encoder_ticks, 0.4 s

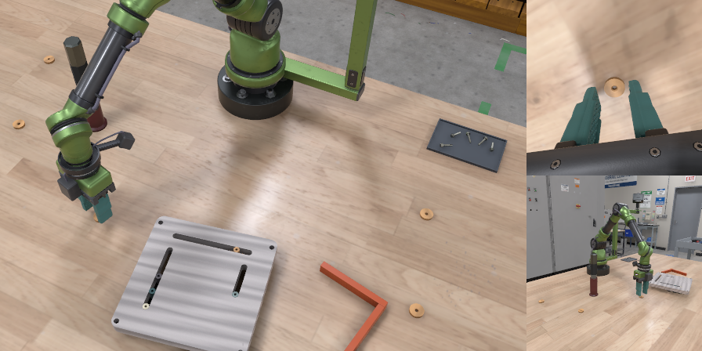R joints 7 38 -10 96 -6 54 -19, 442 -111 30, 0 0 -100, 26 97 0, 34. Camera 917 466 957, -57 -28 -77, -44 90 1
2127,2484,1939,3140,1975,2662,1827,34

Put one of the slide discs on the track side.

2129,2506,1944,3144,1988,2631,1834,34
